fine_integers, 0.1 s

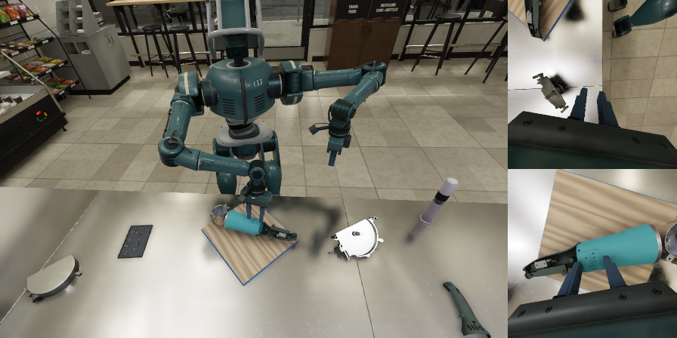R 472 -23 846, 23 -12 -97, -49 -87 -1, 40. L 399 289 1021, -1 0 -100, -87 49 0, 20. Base. Camera 1051 -69 1618, -74 7 -67, 14 99 -6
47240,-2263,84626,29569,-7845,3931,3992,39888,28947,102136,15778,-27071,-1,1974,0,0,0

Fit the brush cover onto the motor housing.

47238,-2266,84721,29574,-7847,3937,4898,39888,28963,102109,15778,-27071,-3,1974,-10,6,-1
